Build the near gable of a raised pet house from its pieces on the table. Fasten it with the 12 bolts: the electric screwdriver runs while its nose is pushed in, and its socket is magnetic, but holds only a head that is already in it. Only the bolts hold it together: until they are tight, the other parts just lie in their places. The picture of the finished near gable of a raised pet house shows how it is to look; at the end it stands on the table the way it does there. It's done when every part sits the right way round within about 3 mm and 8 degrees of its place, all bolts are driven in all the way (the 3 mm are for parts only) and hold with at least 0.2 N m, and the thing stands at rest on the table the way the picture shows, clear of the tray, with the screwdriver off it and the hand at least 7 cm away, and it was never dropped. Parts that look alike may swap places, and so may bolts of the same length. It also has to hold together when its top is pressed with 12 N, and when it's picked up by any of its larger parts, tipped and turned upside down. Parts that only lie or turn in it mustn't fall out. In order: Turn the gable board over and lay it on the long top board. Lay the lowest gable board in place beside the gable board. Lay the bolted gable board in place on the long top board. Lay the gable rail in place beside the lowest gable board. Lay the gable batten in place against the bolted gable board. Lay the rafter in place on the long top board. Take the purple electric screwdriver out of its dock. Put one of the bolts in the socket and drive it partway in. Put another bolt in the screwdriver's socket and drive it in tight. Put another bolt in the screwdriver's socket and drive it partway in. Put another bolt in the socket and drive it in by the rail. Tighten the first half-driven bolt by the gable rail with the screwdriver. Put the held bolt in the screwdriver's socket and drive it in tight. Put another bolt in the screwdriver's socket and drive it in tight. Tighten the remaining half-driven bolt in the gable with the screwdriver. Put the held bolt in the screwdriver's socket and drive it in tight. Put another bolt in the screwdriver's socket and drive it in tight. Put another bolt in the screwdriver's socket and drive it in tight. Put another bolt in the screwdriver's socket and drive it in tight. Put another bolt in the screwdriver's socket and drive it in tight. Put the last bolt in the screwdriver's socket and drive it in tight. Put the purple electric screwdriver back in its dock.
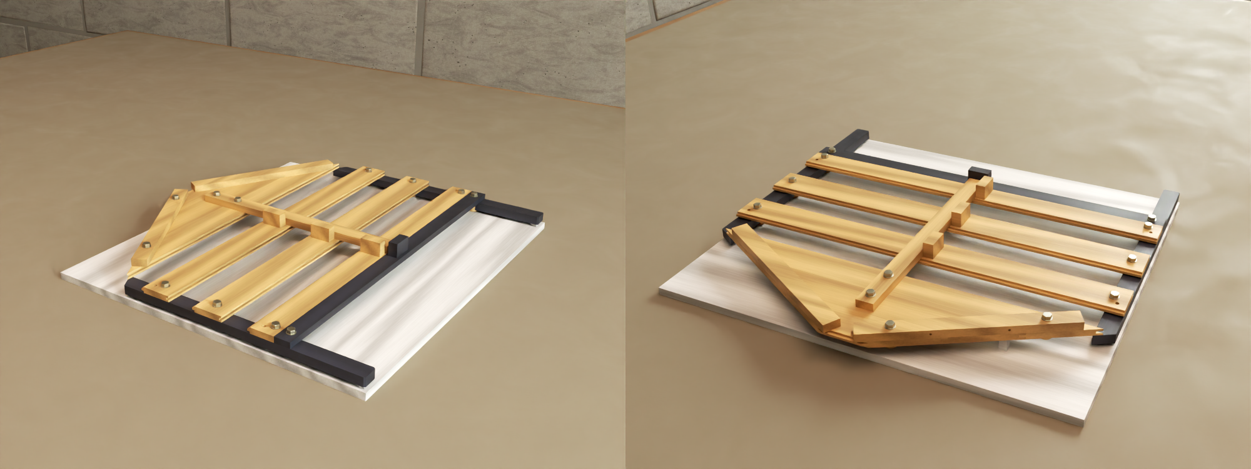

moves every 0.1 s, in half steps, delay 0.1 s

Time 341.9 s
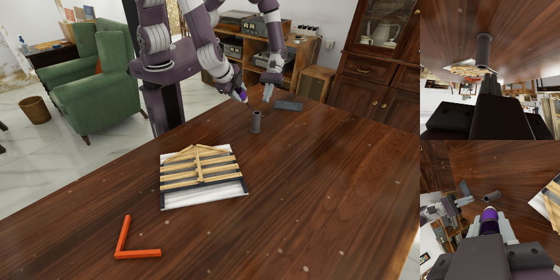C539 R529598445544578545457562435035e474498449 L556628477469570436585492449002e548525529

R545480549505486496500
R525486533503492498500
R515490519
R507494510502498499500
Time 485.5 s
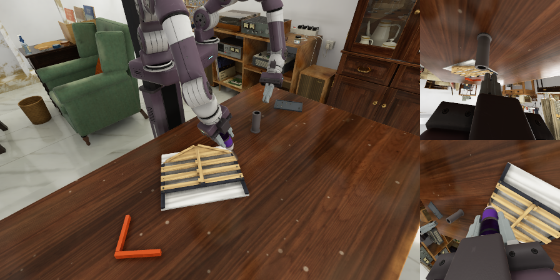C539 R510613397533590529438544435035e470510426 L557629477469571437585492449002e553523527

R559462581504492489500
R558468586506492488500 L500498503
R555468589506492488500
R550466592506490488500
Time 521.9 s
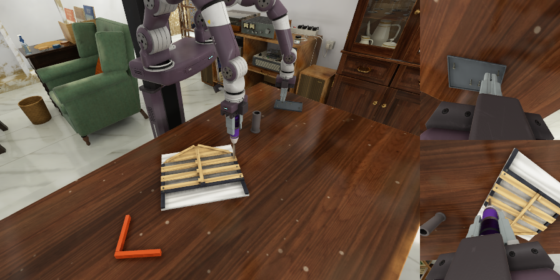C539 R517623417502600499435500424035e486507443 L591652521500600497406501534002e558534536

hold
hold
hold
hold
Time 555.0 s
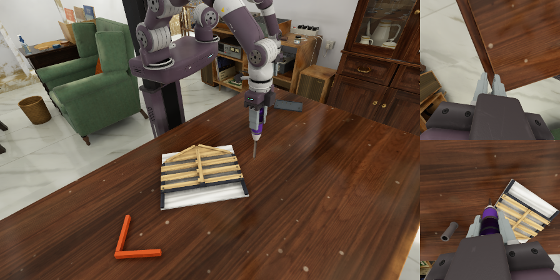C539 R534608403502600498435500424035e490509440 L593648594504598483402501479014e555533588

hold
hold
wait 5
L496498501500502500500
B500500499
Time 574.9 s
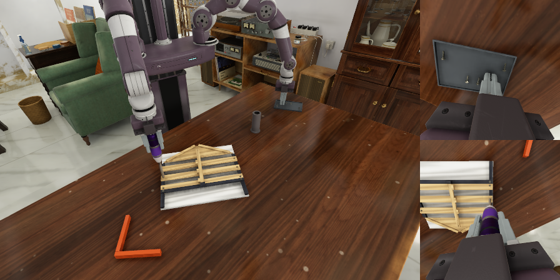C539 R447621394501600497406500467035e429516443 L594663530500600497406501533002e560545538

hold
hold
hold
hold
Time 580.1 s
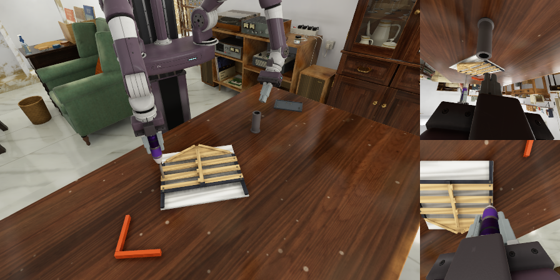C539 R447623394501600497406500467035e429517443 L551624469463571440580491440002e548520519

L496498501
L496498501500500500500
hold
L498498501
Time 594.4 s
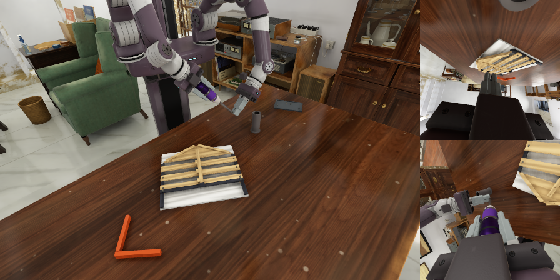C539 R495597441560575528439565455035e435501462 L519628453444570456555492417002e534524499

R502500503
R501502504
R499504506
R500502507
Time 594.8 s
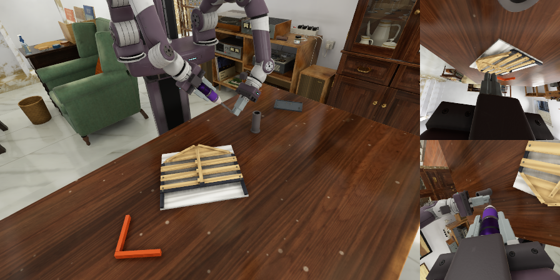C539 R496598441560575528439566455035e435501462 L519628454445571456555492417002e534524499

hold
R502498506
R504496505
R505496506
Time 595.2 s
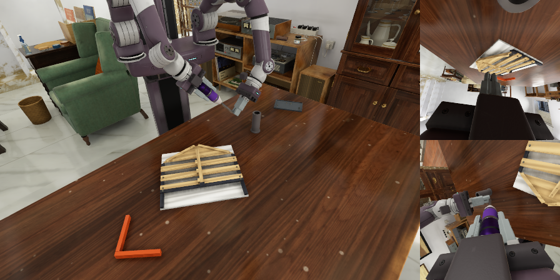C539 R496597441560575527439565455035e435501463 L519628454445571456555492417002e534524499

R503498508
R503502508
R504504509
R503506508
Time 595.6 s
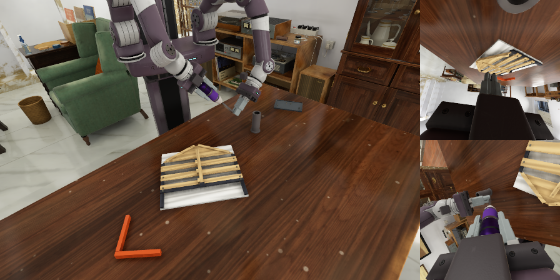C539 R497598442560576527439565455035e436501463 L520628454445571457555492417002e534524499

hold
R502504506
R502502506
R498498504
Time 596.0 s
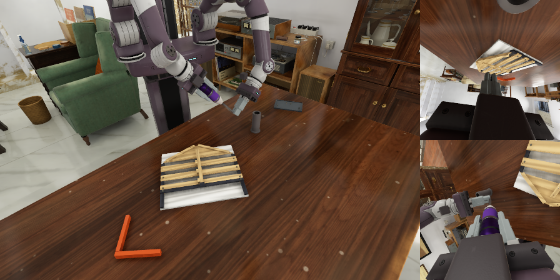C539 R497598442560575527439565455035e436501463 L520628454445571457555492417002e534524499

R496494501
R496496501
hold
hold
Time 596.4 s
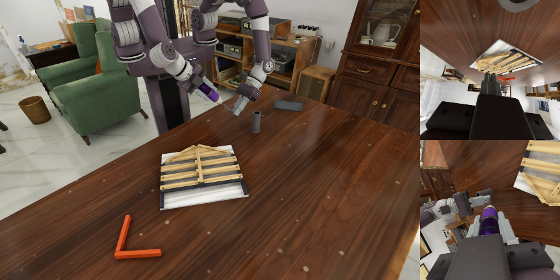C539 R496598442560575527439565455035e436501463 L519628453444571456555492417001e534524499

hold
hold
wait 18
L497498500498500501514
L497498500498500501513
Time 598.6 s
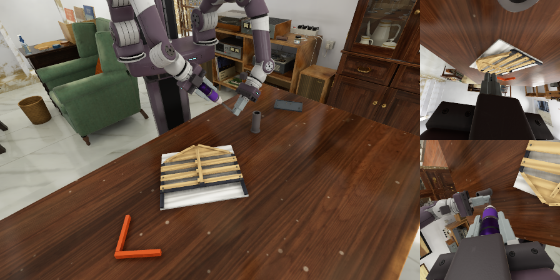C539 R496598442560575528439565455035e436501463 L519628453444570456555492417013e534524499

L497498502
hold
hold
hold
hold
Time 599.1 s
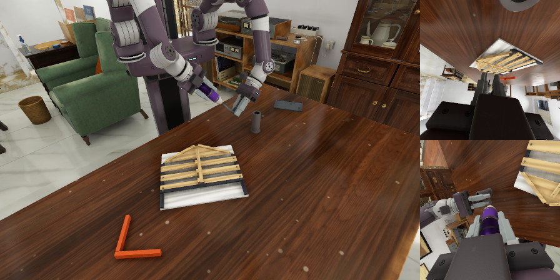C539 R496598442560575528439565455035e436501463 L519628453444570456555492417014e534524499

R488486497 L508504507502500493500
R474472489 L521510517505500486500
R463472478497502502500 L527510525501506484500
R460488467492506509500 L526510531494512482500
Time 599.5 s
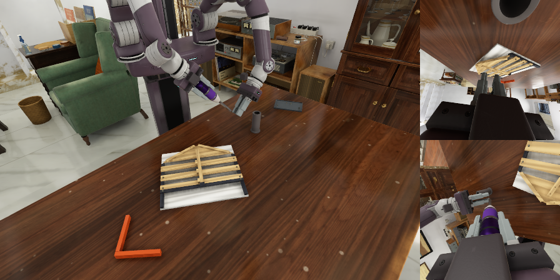C539 R492594439560576527438564455035e433499463 L523630456449575458553489416014e535523501

R455508454488512514500 L531514544487520472500
R446524443483514521500 L540520560479530463500
R437532437482514526500 L543522570476538458500
R433534438483516528500 L542520576477542457500
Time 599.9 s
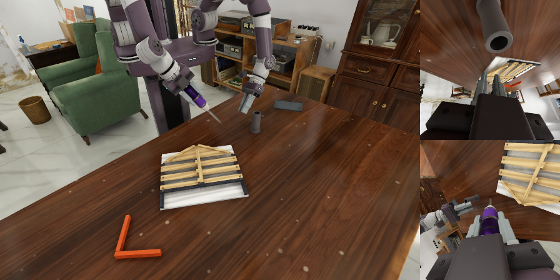C539 R481599428549586514426550455034e430498462 L531634468459580456529467410014e538523508

R427534440485516529500 L543518573481544455500
R423532445486512531500 L545518566483546455500
R423530445489510531500 L548518559487548457500
R423532448491510532500 L551518554490548457500
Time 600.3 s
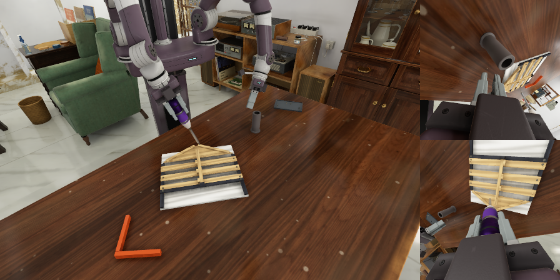C539 R465606416530596502413527458034e428500458 L541638482470585457485452414014e541523518

R422532454493510533500 L554516552491550459500
R423530458494508532500 L554514552494552459500
R436524468497506525500 L556512550495554461500
R454516479498504517500 L558512549498554464500
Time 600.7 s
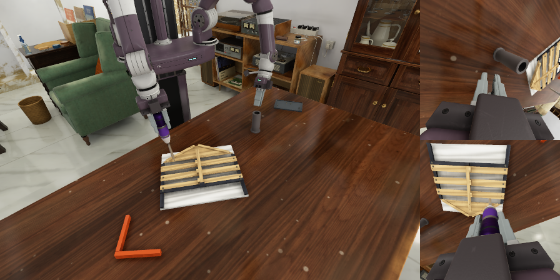C539 R450613408508600498407506463035e428504452 L554642493480590461441458431014e543525526

R472508489498502511500 L560514550501554464500e520508520
R484502495499502506500 L565514549502554466500
R492500499500502503500 L568514549504556469500
L572512551505558471500
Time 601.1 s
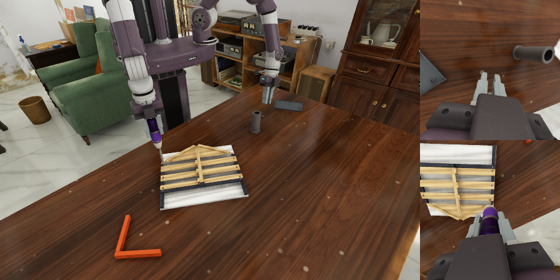C539 R446615406502600498407501464035e428505450 L567645503488594468411476462014e548527531

R496496501 L580508549505558474500
L589506551507558477500
L588506553509556478500
L588508556508556481500
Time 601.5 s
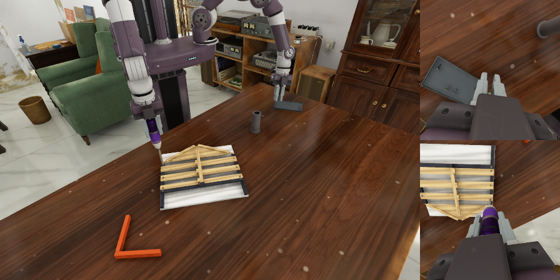C539 R445615406502600497407501464035e427505450 L586647513492597476400493503014e554532536

L584516557506552485500
L578524559508548487500
L557532545506536491500
L530534523504518495500
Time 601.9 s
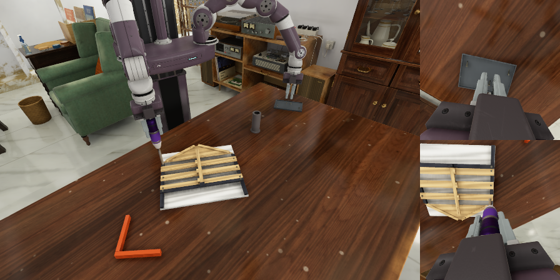C539 R445615406502600497407501464035e427505450 L602652524493598482407500536014e560543541

L512526509502506496500
L502514503
L501506502502502499500
L501502502
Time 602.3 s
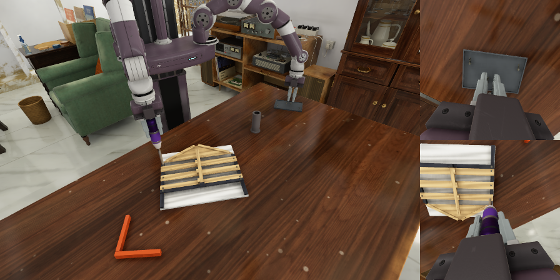C539 R445615406502600497407501464035e427505450 L604656525493598484408500540014e561548541

hold
hold
hold
hold
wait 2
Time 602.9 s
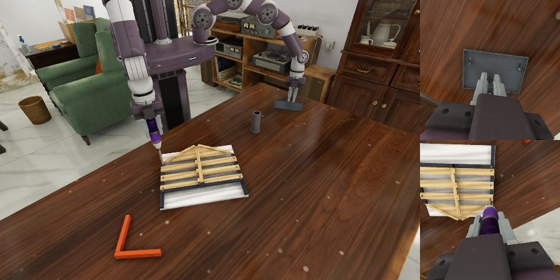C539 R445615406502600497407501464035e427505450 L604657525493598484408500540014e562548541

hold
hold
L497498502
hold
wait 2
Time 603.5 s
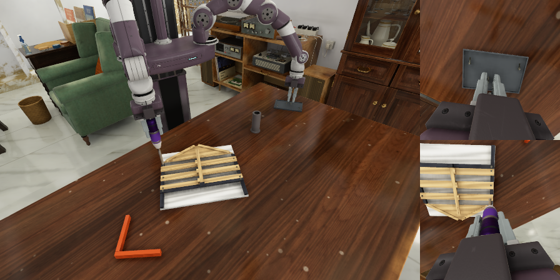C539 R445615406502600497407501464035e427505450 L604657525493598484408500540014e562548541

hold
hold
hold
hold
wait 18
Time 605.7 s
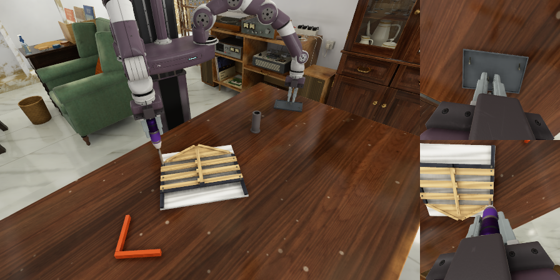C539 R445615406502600497407501464035e427505450 L604657525493598484408500540014e562548541

hold
hold
hold
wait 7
R496500501
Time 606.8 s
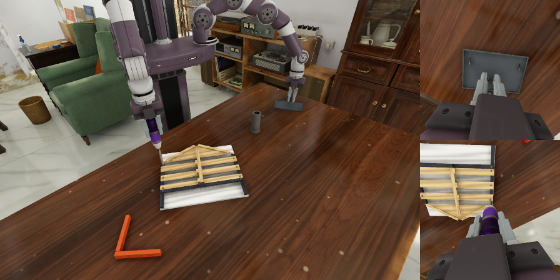C539 R445615406502600497407501464035e428505450 L604657525493598484408500540014e562548541

R494504502
R494506502
R496506501
R497504502
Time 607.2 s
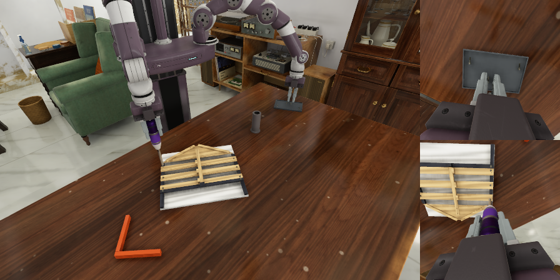C539 R445617406502600497407501464035e427506449 L604657525493598484408500540014e562548541

R498502501
R498500501
hold
R497498502
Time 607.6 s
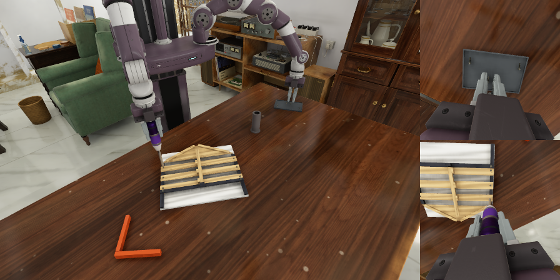C539 R445618406502600497407501464035e428507449 L604657525493598484408500540014e562548541

hold
R497498500
hold
R497498500
R497498500
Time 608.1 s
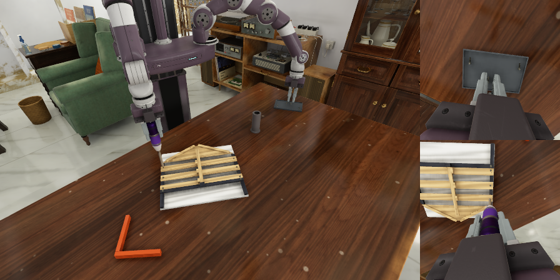C539 R445618406502600497407501464035e428507449 L604657525493598484408500540014e562548541

hold
R498498501
R498498501
R498500501
R497502502
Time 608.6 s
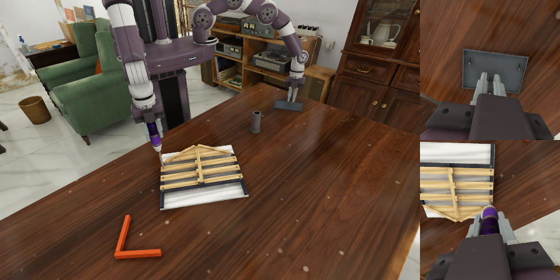C539 R445619406502600497407501464035e428507449 L604657525493598484408500540014e562548541

R497502502500500500500
R497500502
R497500502
hold
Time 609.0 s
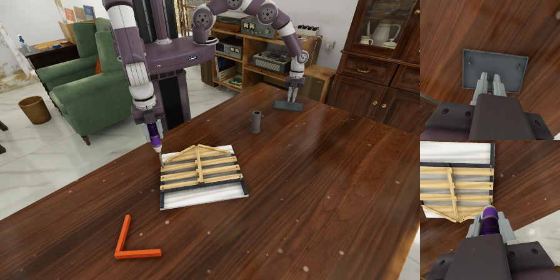C539 R445620406502600497407501464035e428508448 L604657525493598484408500540014e562548541

R497498500
R497498500
R497500502
hold
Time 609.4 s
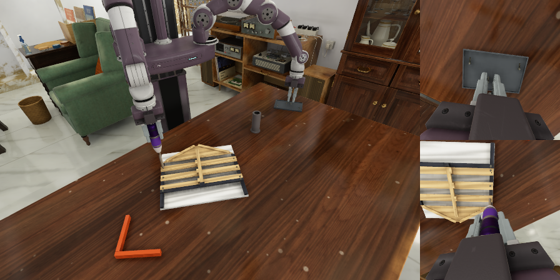C539 R445620406502600497407501464035e428508448 L604657525493598484408500540014e562548541

hold
R497498502
hold
R497500502
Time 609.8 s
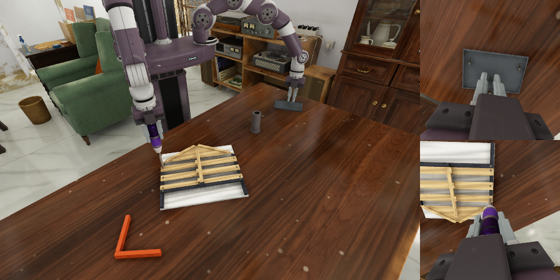C539 R445621406502600497407501464035e428508448 L604657525493598484408500540014e562548541

hold
R497502502
R497504502
R498496501
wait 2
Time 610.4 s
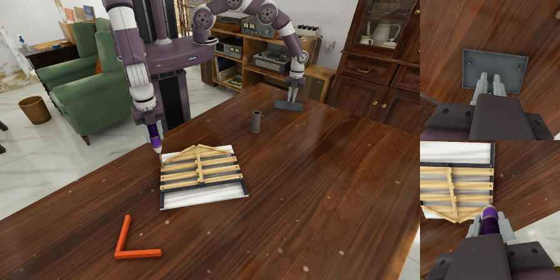C539 R445620406502600497407500464035e428508448 L604657525493598484408500540014e562548541

hold
hold
hold
hold
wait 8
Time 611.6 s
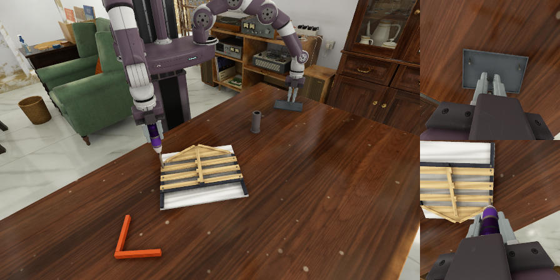C539 R445621406502600497407500464035e428508448 L604657525493598484408500540014e562548541

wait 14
L498498501500500500496
R497500502 L498508501
R496504505 L498522501
R496506505 L498526501
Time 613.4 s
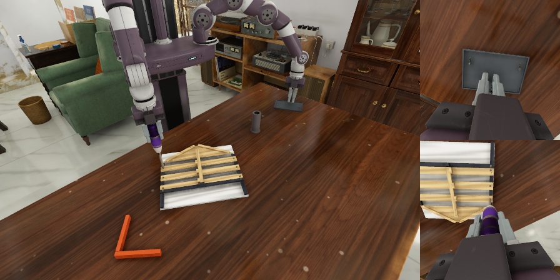C539 R445621406502600497407500464035e428508448 L604659525493598484408500540010e562551541

R497508502503500500500 L498520501502500499500
R498508501
R498508504 L497500500
hold
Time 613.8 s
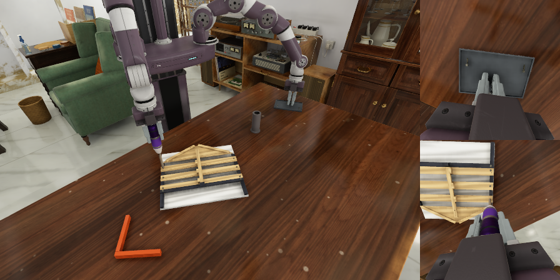C539 R445621406501600497407500464035e428509448 L604662526493599485408500540010e562553541

hold
hold
L499498498499500498497
hold
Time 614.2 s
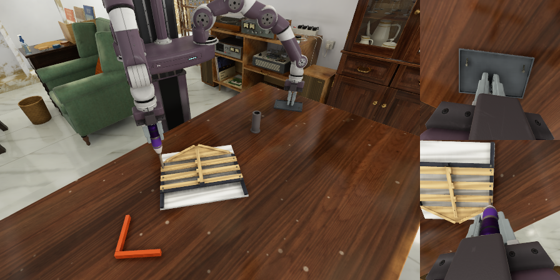C539 R445621406501600497407500464035e429509448 L604662525494599484408501540005e562553541

L498496501500500500500
R498506507
hold
R495504506 L498498501505500496500
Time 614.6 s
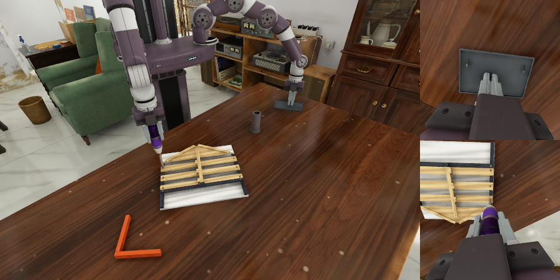C539 R445621406501600496407500464035e429509448 L604662526494599484408500540005e562553541

R494504505 L500500503512500493500
R494506502 L501500504517500492500
R497506502 L499500506518500494500
L500500503514500495500
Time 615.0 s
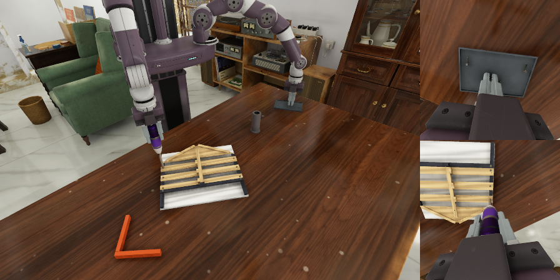C539 R445621406502600497407501465035e428509448 L604663526498600495408501540005e561552537

R498504504 L498502501506500498495
R498504504 L498502501
R499504506
hold
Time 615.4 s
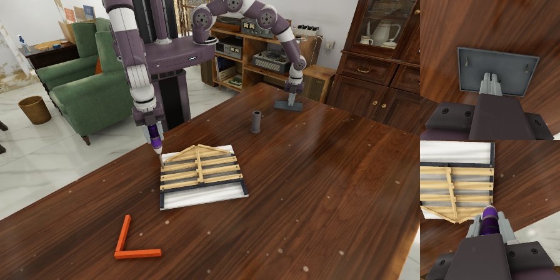C539 R445621406501600497407500464035e429509448 L605663526499600497408500540002e561552536

R496504505
hold
hold
hold
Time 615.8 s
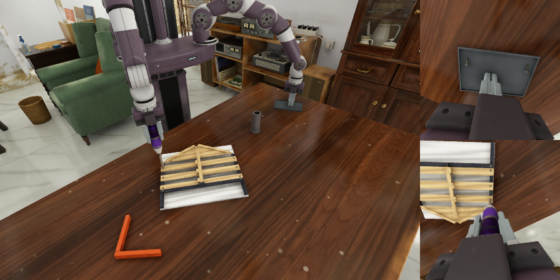C539 R445622406502600497407500464035e428509448 L605663526499600497408500540002e561552536

R498504504
R498502504
R498498504
R498498504
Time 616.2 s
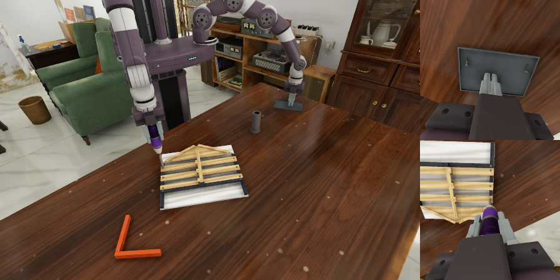C539 R445621406501600497407500464035e428509448 L605663526499600497408500540002e561552536

hold
hold
hold
hold
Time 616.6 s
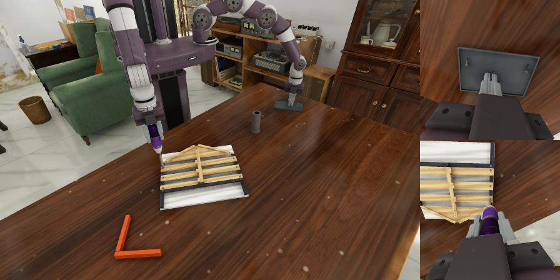C539 R445621406501600497407500464035e428509448 L605663526499600497408500540002e561552536

hold
hold
hold
hold
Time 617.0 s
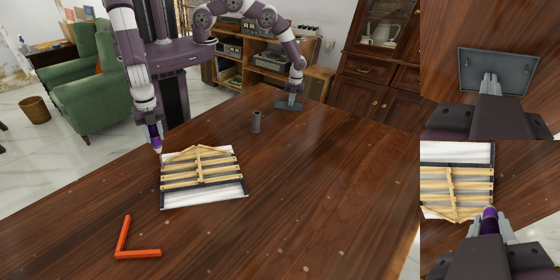C539 R445621406501600497407500464035e428509448 L605663526499600497408500540002e561552536

hold
hold
hold
hold
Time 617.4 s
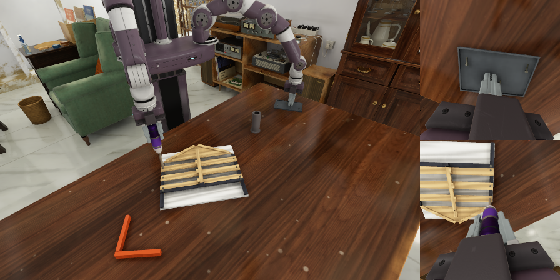C539 R445621406501600497407500464035e428509448 L605663526499600497408500540002e561552536

hold
hold
hold
hold
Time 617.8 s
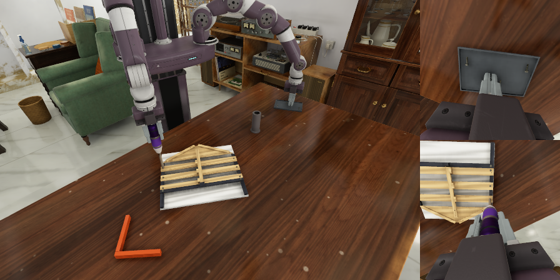C539 R445621406502600497407500464035e428509448 L605663526499600497408500540002e561552536

hold
hold
hold
hold
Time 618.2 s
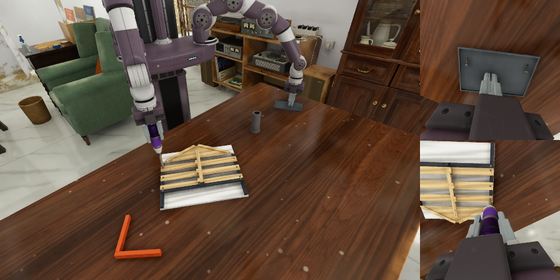C539 R445621406501600497407500464035e428509448 L605663526499600497408500540002e561552536

hold
hold
L497492500
R497504502 L494468499499498498500
